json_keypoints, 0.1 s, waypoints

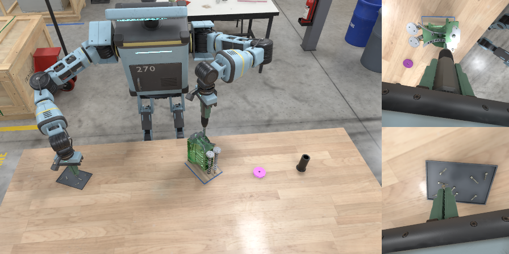R 503 -412 59, 8 5 -100, -11 -99 -6, 2. L 442 212 342, 0 1 -100, -94 -35 0, 31. Base. Camera 1338 77 1191, -69 6 -72, 9 100 0
{"right": {"points": [494.1, -418.0, 178.6, 504.3, -400.9, 59.8, 501.9, -422.4, 58.5]}, "left": {"points": [442.2, 211.6, 461.6, 418.4, 203.7, 341.5, 465.9, 221.2, 341.6]}, "base": [0.0, 0.0, 0.000]}

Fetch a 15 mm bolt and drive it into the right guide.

{"right": {"points": [480.9, -382.7, 196.4, 498.7, -356.8, 80.2, 499.9, -376.6, 77.7]}, "left": {"points": [442.8, 213.4, 455.9, 433.0, 209.1, 335.9, 451.8, 216.0, 335.8]}, "base": [0.0, 0.1, 0.000]}
